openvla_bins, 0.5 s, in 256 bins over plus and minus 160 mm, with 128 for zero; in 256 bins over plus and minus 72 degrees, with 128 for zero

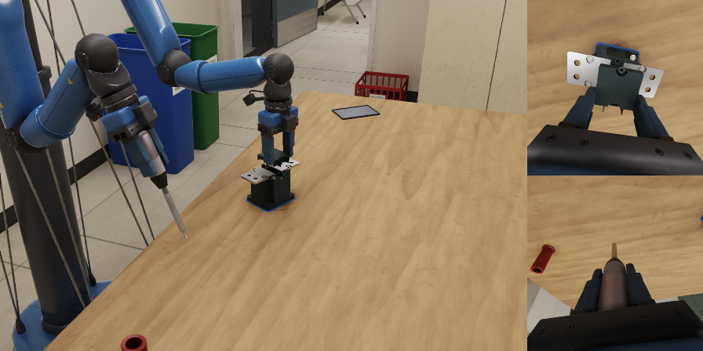R -207 -20 1055, 40 87 30, 35 -44 83, 35. L 37 -52 1408, 2 89 45, 73 -32 61, 59. Base. Camera 737, -2 -89 -46

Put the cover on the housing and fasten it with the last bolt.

128 128 128 128 128 128 72 121 135 134 128 128 128 132 128 128 128
